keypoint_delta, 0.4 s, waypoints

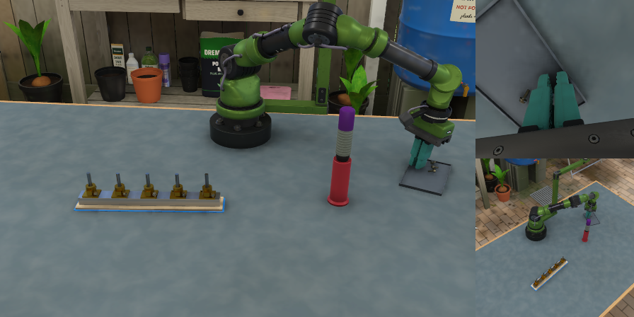R 435 648 1112, -11 99 5, -61 -10 78, 8. Camera 668, 0 50 87, 100 1 0

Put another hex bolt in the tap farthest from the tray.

R459411463490498512514500507
